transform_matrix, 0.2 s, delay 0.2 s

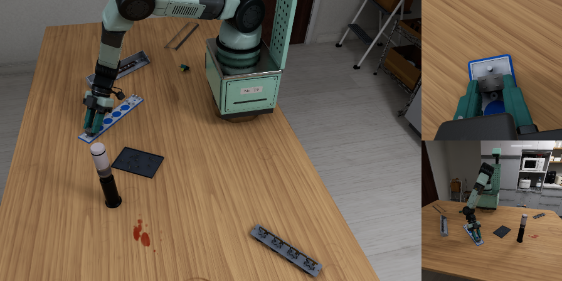R 549 42 26, 41 42 -81, 72 -70 0, 28. Camera 345 1025 859, -17 -70 -70, -98 22 2
matrix: 0.566 0.716 0.410 0.549 0.577 -0.698 0.423 0.042 0.589 -0.003 -0.808 0.026; gripper: 0.028

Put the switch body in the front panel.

matrix: 0.566 0.716 0.409 0.549 0.577 -0.698 0.423 0.041 0.589 -0.004 -0.808 0.021; gripper: 0.017
